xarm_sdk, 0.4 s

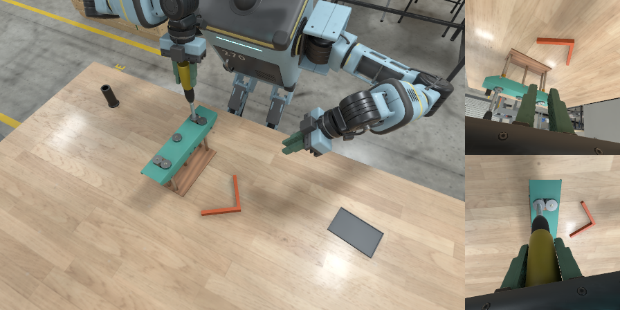R 423 -44 343, 22 4 -98, -17 99 0, 35. L 453 289 265, 23 -61 -76, 94 34 1, 17. Base. Camera 904 369 901, -47 -27 -84, -46 89 -2
right.set_servo_cartesian([422.8, -43.6, 342.7, 179.9, 12.7, -170.3])
right.set_gripper_position(267)
left.set_servo_cartesian([453.2, 289.3, 265.4, 179.1, 40.7, 109.3])
left.set_gripper_position(132)
base.move(0.0, 0.0, 0.0)

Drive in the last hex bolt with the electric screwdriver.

right.set_servo_cartesian([422.8, -59.4, 357.2, 179.9, 12.6, -170.8])
right.set_gripper_position(120)
left.set_servo_cartesian([453.6, 289.3, 265.2, 179.1, 40.7, 109.3])
base.move(0.0, 0.1, 0.0)
